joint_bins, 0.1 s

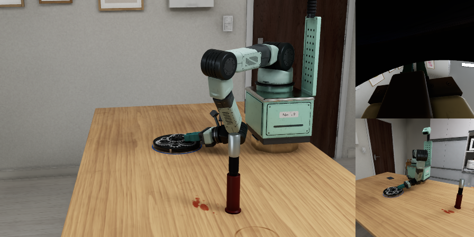R joints -39 83 -4 130 66 -86 -147, 368 -33 51, 81 -55 -21, 56 83 0, 13. Camera 613 1656 594, -11 -96 -26, -99 12 -2

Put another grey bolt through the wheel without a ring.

128 127 128 130 128 128 128 36
